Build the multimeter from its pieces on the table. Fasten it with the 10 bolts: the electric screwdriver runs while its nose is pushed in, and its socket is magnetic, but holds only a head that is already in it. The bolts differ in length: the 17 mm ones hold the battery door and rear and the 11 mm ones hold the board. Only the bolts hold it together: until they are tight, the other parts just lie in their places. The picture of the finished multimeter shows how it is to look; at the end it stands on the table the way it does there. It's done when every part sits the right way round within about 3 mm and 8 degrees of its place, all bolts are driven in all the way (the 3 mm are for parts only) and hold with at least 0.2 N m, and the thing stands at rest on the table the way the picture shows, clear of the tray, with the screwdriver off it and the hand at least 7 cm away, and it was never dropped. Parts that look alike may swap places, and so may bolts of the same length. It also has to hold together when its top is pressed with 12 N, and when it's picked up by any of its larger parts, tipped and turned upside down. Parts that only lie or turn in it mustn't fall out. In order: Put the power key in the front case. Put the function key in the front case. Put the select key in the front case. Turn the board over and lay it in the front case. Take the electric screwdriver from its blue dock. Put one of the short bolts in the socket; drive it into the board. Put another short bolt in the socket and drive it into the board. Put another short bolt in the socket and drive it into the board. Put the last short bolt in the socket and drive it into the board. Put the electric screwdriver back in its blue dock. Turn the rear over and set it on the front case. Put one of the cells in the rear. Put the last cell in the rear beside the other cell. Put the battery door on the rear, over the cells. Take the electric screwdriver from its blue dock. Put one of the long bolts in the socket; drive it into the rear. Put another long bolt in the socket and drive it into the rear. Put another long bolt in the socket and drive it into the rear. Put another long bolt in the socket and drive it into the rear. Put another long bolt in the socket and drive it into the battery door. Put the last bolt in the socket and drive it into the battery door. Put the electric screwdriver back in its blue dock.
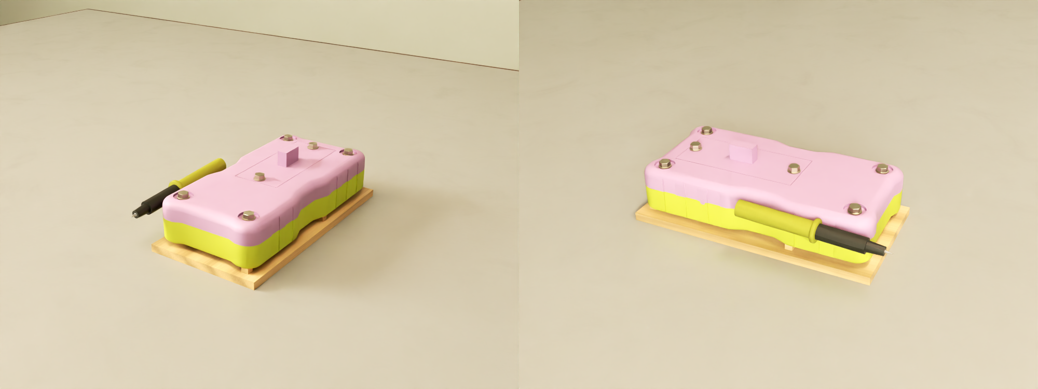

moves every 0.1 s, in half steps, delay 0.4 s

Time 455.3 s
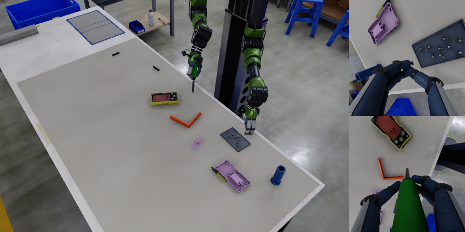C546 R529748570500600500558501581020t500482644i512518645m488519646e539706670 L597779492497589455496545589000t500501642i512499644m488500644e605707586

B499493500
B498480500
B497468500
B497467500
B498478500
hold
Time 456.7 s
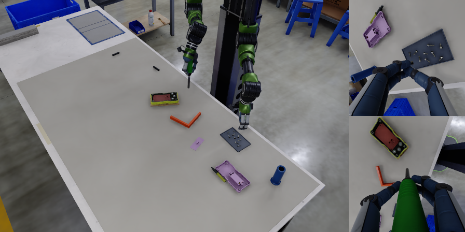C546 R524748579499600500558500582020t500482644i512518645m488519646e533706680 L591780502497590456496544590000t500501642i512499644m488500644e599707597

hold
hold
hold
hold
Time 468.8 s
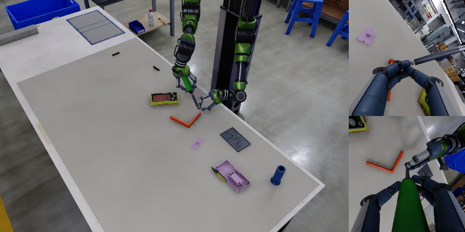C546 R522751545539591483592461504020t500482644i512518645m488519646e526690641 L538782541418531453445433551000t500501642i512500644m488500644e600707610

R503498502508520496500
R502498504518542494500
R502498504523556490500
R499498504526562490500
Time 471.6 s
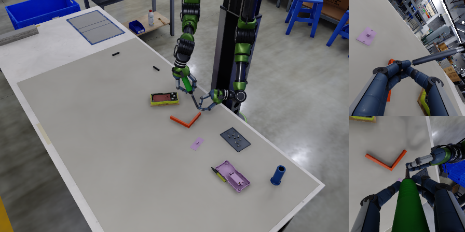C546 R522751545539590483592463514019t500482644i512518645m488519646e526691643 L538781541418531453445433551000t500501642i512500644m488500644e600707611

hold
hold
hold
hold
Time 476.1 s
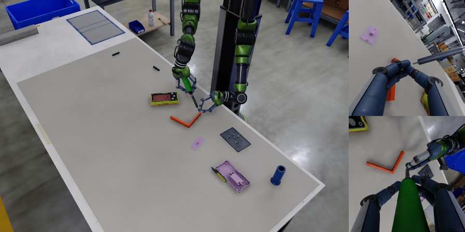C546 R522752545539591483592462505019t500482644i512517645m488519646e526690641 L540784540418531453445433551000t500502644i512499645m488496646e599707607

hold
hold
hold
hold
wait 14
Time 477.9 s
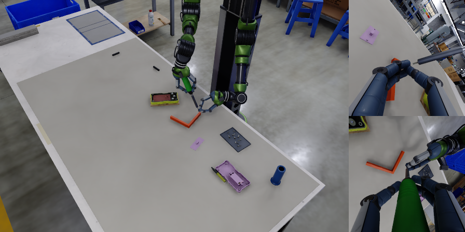C546 R522752545539591483592462505019t500482644i512517645m488519646e526690641 L540784540418531453445433551000t500502644i512499645m488496646e599707607

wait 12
R498492503
R492488507 L498498503
R482482514500500503500 L493498505498502499500
R463484524502498507500 L480500515495504496500t500500499m500502500
R442494538506496512500 L460502532489506489500t500503501i500497501m500499500
R421506552506496518500 L436506549485510480500t500507501i500493501m500495500
R409514561507494521500 L417506564480514474500t500508502i500492502m500494501
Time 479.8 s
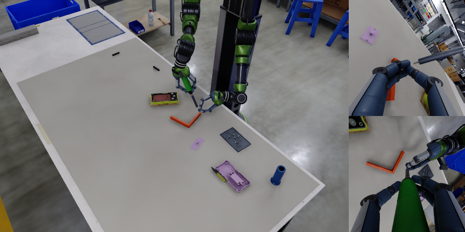C546 R522751545539591483592462505019t500482644i512517645m488519646e526691642 L540784540418531453445433551000t500502644i512499645m488496646e599707607

R400520566507494523500 L404506574478516470500
R401522565509494525500 L397508579475516470500
R400526566509494525500 L391510580473516469500
R399524563509494525500 L390512579473518469500i500499500m500499500
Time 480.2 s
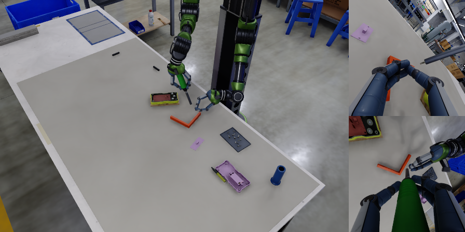C546 R511750552532594486595469505019t500482644i512517645m488519646e524694647 L532785546418535454443441557000t500506644i512495646m488494646e601707613

R397522564509494525500 L389514580475518467500
R395520563509494525500 L390514579475518467500
R405524560508496522500 L391514577476518469500
R425534550506496518500 L392512576476518469500
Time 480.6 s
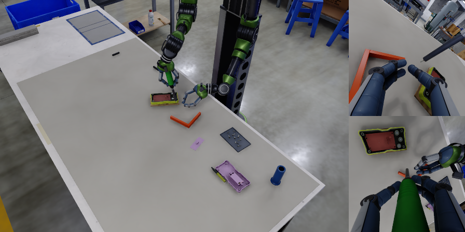C546 R493755563519598492598482508019t500482644i512517645m488519646e521697653 L514787559421543455440462570003t500511646i512491647m488491647e607707615

R450538537506498512500 L405512570478516473500
R474534523504498508500 L427508554483512479500
R490524513 L453502534490508487500
L478500518
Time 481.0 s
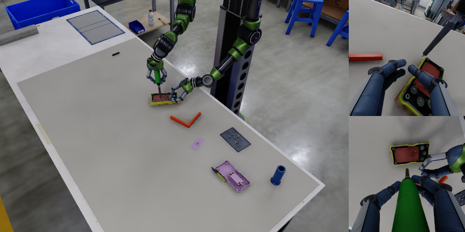C546 R475760574506600498599495510019t500482644i512517645m488519646e519699658 L495790572426551456442485580004t500511646i512490647m488490647e604707609

hold
hold
hold
R502498501
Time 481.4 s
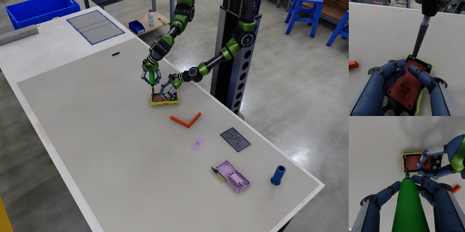C546 R470766577501600500599499511019t500482644i512517645m488519646e518699659 L483792580430555455446500584004t500511646i512490647m488490647e597707607

hold
hold
hold
hold
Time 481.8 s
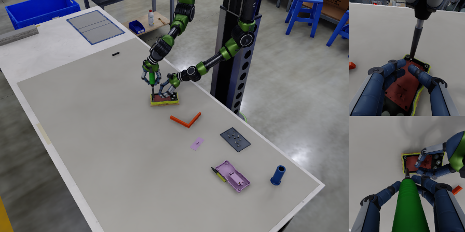C546 R470766578501600500599499511019t500482644i512517645m488519646e518699659 L482792581430555456447500585004t500511646i512490647m488490647e597707607

hold
hold
hold
hold
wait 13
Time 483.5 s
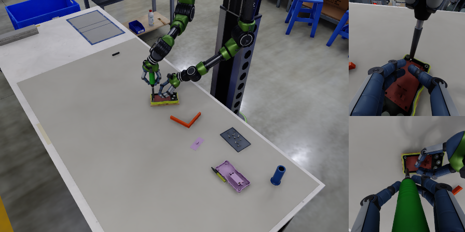C546 R470766577501600500599499511019t500482644i512517645m488519646e518699659 L482792581429555456447500585004t500511646i512490647m488490647e597707607

hold
hold
hold
hold
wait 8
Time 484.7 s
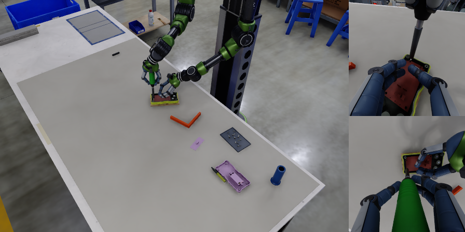C546 R470766577501600500599499511019t500482644i512517645m488519646e518699659 L482792581429555456447500585004t500511646i512490647m488490647e597707607

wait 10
Rm500474488
hold
hold
hold
hold
hold
hold
hold
hold
hold
R502500501
R503504502
R503508502
R503508502
R502506501
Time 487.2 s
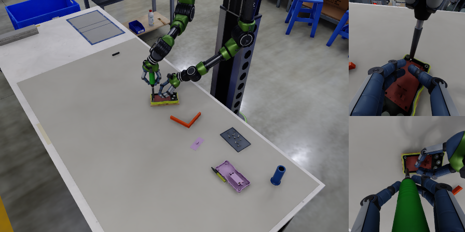C546 R470766577501600500599499511019t500482644i512517645m488519646e518699659 L482792581429555456447500585004t500511646i512490647m488490647e597707607

R502502501
hold
hold
hold
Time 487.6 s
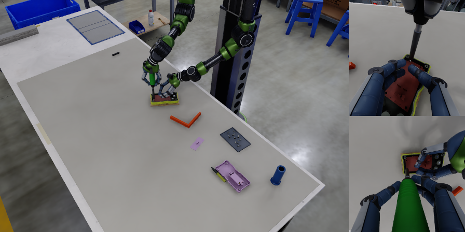C546 R470768578501600500599499511019t500482644i512517645m488519646e518699659 L482792581429555456447500585004t500511646i512490647m488490647e597707607

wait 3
R502498501
hold
R500500503
hold
hold
R500498500
R500500500
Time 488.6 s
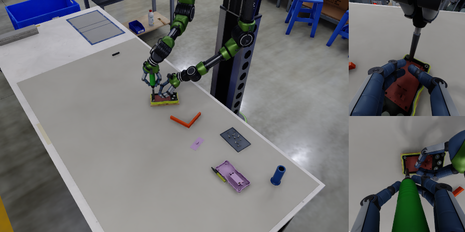C546 R471769577501600500599499511019t500482644i512517645m488519646e518699659 L482792581429555456447500585004t500511646i512490647m488490647e597707607

hold
R503500500
hold
R504500501
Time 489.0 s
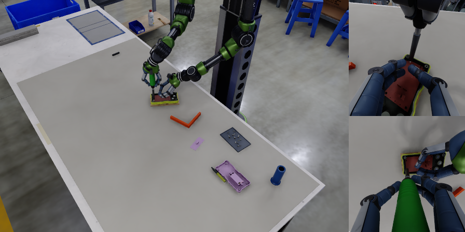C546 R470769577501600500599499511019t500482644i512517645m488519646e518699659 L482792581429555456447500585004t500511646i512490647m488490647e597707607

R503500502
R503500505
hold
R501500506
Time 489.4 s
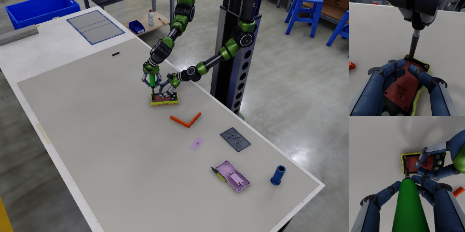C546 R470769577501600500599499511019t500482644i512517645m488519646e518699658 L482792581429555456447500585004t500511646i512490647m488490647e597707607

Rt500527487
R499500504
R499500502
hold
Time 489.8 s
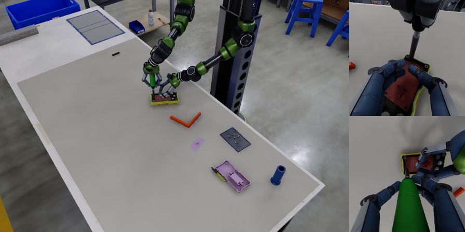C546 R471770578501600500599499511019t500482644i512517645m488519646e518699659 L482792581429555456447500585004t500511646i512490647m488490647e597707607

R499500502
hold
hold
R502498501
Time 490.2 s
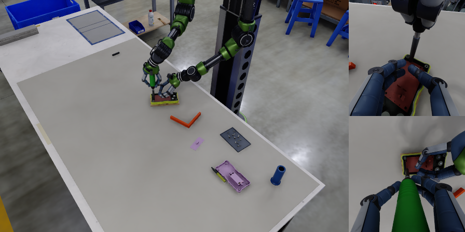C546 R470770578501600500599499511019t500482644i512517645m488519646e518699659 L482792581429555456447500585004t500511646i512490647m488490647e597707607

R503498500
hold
hold
hold
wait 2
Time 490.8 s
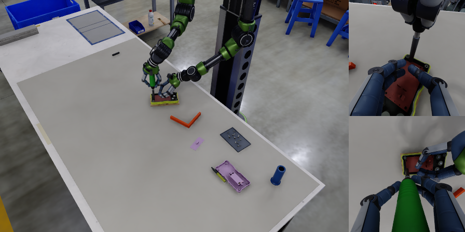C546 R470770577501600500599499511019t500482644i512517645m488519646e518699659 L482792581430555456447500585004t500511646i512490647m488490647e597707607

hold
R502502501
R502508501
R502514504
R502514504
R501512506
R502510507
R502510507
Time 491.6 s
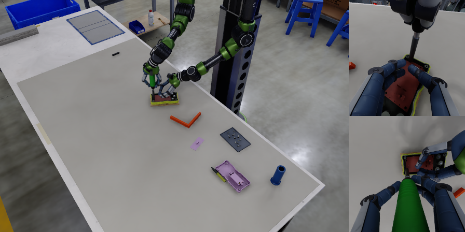C546 R470771577501600500599499511019t500482644i512517645m488519646e518699658 L482792581429555456447500585004t500511646i512490647m488490647e597707607

R502510507
hold
R502512504
hold
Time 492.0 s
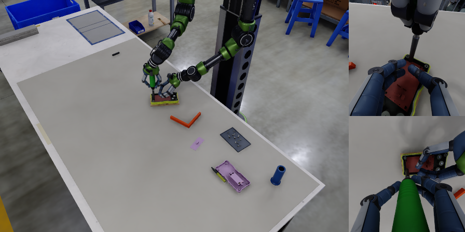C546 R470771578501600500599499511019t500482644i512517645m488519646e518699658 L482792581429555456447500585004t500511646i512490647m488490647e597707607

hold
hold
R502512507
hold
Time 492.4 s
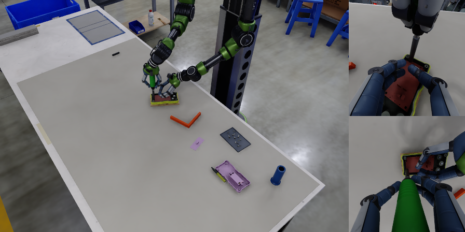C546 R470772578501600500599499511019t500482644i512517645m488519646e518699658 L482792581429555456447500585004t500511646i512490647m488490647e597707607

hold
hold
hold
R502512504
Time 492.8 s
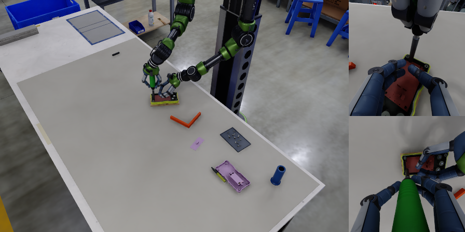C546 R470772578501600500599499511019t500482644i512517645m488519646e518699658 L482792581429555456447500585004t500511646i512490647m488490647e597707607

hold
hold
hold
hold
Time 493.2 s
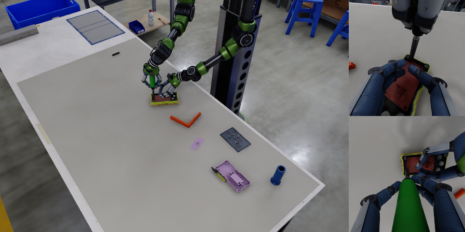C546 R470772578501600500599499511019t500482644i512517645m488519646e518699659 L482792581429555456447500585004t500511646i512490647m488490647e597707607

hold
hold
hold
R503512505
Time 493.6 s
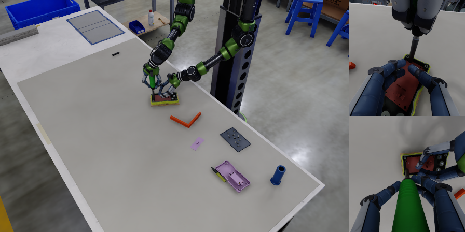C546 R470772578501600500599499511019t500482644i512517645m488519646e518699658 L482792581429555456447500585004t500511646i512490647m488490647e597707607

hold
hold
hold
hold
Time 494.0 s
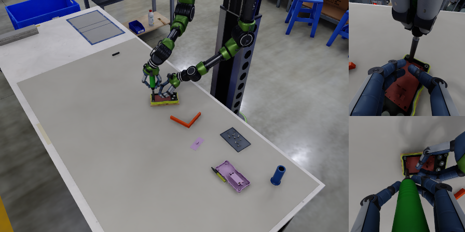C546 R470772578501600500599499511019t500482644i512517645m488519646e518699658 L482792581429555456447500585004t500511646i512490647m488490647e597707607

hold
hold
hold
hold
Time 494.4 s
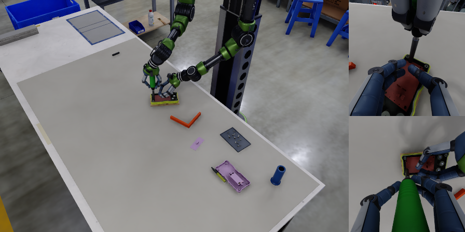C546 R470772578501600500599499511019t500482644i512517645m488519646e518699658 L482792581429555456447500585004t500511646i512490647m488490647e597707607

hold
hold
hold
hold
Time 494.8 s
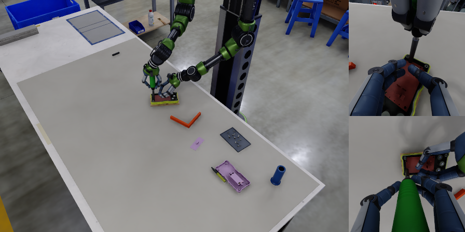C546 R470772578501600500599499512019t500482644i512517645m488519646e518699658 L482792581429555456447500585004t500511646i512490647m488490647e597707607

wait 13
R502508507t500523490i500483494m500478491
R502506507t500519493i500487496m500481493
R502504507t500515494i500490496m500484494
Rt500513495i500491497m500486495
Rt500512496i500492497m500487495
Rt500511497i500493498m500488496
Ri500494498
Rt500510497m500489496
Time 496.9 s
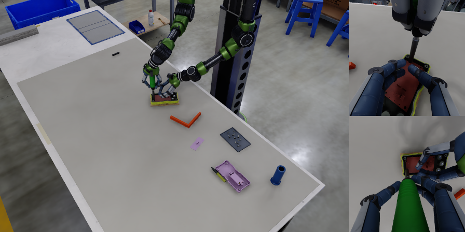C546 R470772578501600500599499511021t500481645i512518646m488519646e518699659 L482792581429555456447500585004t500511646i512490647m488490647e597707607

Ri500495498
Rt500509497 L500500500
L501502498
Rm500490497 L504506495500500497500
L504510495
L504512495
L502512497
Ri500495499 L503512500
L502508501
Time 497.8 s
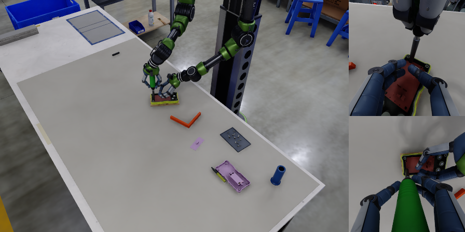C546 R470772578501600500599499511021t500481645i512518646m488519646e518699659 L483793580430556456447500585004t500511646i512490647m488490647e596707607

L503508502
L502506501
hold
L500504500
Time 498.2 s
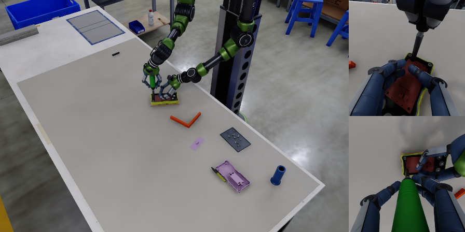C546 R470772578501600500599499511021t500481645i512518646m488519646e518699659 L483795580430556456447501585004t500511646i512490647m488490647e595707606

L502504501
L502504501
L502504501
L502504501
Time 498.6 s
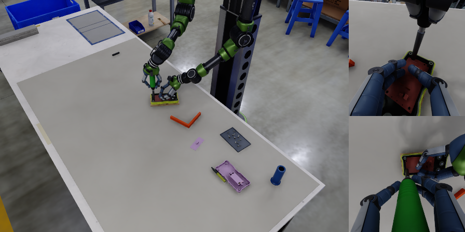C546 R470772578501600500599499511021t500481645i512518646m488519646e518699659 L483796580430556456447501585004t500511646i512490647m488490647e594707606

R502498501500500500500 L502500501
L500498503
hold
R500502503
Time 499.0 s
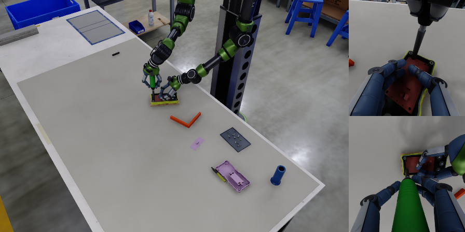C546 R471772578501600500599499511021t500481645i512518646m488519646e518699659 L483796580430556456447501585004t500511646i512490647m488490647e593707606

Lm500500499
hold
hold
L500500500
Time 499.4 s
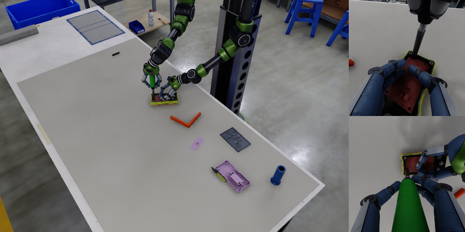C546 R470772578501600500599499511021t500481645i512518646m488520646e518699659 L483796580430556456447501585004t500511646i512490647m488490647e594707606

Lm500500501
R502498504 L502502501
R502494504
R502490504
R500486503
R499480502
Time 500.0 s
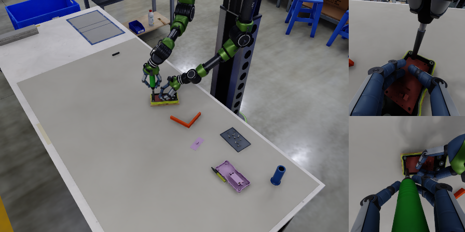C546 R470771578501600500599499511021t500481645i512518646m488520646e518699659 L483796580430556456447501585004t500511646i512490647m488490646e593707606

R500476503 Lm500499500
R502478501 L503502500
R503474502 L503498500
R503466502 L503492500
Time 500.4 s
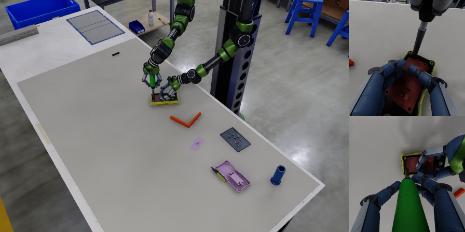C546 R470770578501600500599499511021t500481645i512518646m488520646e518699660 L483796580430556456447501585004t500511646i512490647m488491647e594707606

R503462502 L502484501
R503466502 L502474501
R502476501 L502474501
L502482501
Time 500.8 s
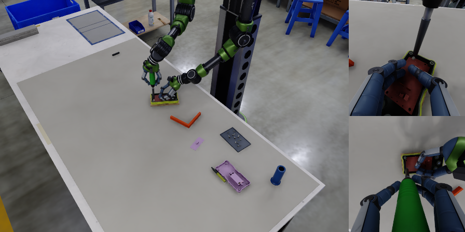C546 R470766578501600500599499511021t500481645i512518646m488520646e519700660 L483796580430556456447501585004t500511646i512490647m488490646e594707606

hold
Rm500490497
Ri500494498
hold
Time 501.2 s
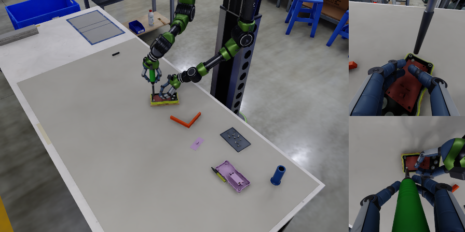C546 R471761578501600500599499512021t500481645i512518646m488520646e519700661 L483793580430556456447501585004t500511646i512490647m488490646e597707607

hold
R503496502
hold
hold
hold
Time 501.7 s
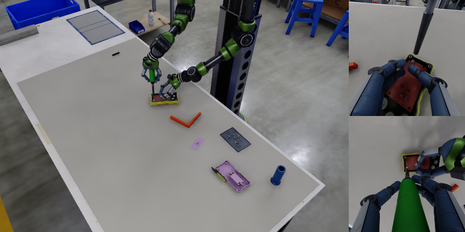C546 R471761578501600500599499511021t500481645i512518646m488520647e519700661 L483792579430556456447501585004t500511646i512490647m488490646e597707607

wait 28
Rm500491497
hold
hold
hold
hold
hold
hold
hold
hold
hold
L504492501500498500500
L510484497503496500500t500502500i500498500m500499500
R508494496498500499500 L530478485508492496500m500498500
R521490486497502495500 L553478468515486491500t500502500
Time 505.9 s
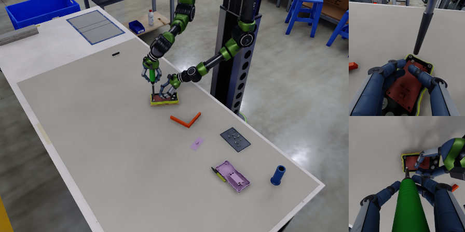C546 R471761578501600500599499511021t500481645i512518646m488520647e519700661 L483792579430556456447501585004t500511646i512490647m488490646e597707607

R546482470496502489500 L577486451521478486500
R570476456495504483500 L594494439526472483500
R590470443493504479500 L603500431530468481500
R595466437491506475500 L605500427532468479500
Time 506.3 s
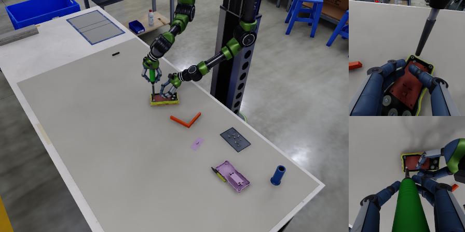C546 R472761577502600499599498511021t500481645i512518646m488520647e519700660 L487790577433560455443498582007t500513646i512488647m488489646e602707608

R599466435490506474500 L604498429532468479500
R599468435490506474500 L604496432532468479500
R599470435490506474500 L606498433532466479500
R597468434490506474500 L607498431532466479500
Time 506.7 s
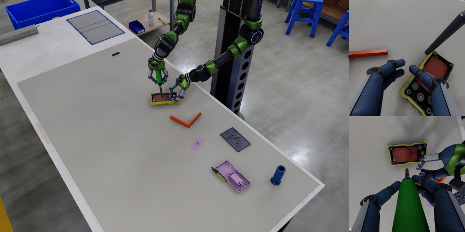C546 R486757568513599495599488509021t500481645i512518646m488520647e520698655 L504790565449574457430492571008t500513646i512488647m488488646e611706614

R596468436491506475500 L607502431532466479500
R592466438491506475500 L607502431532466479500
R578472449493506479500 L604502429532468479500
R557478463494504485500 L604502426532468479500
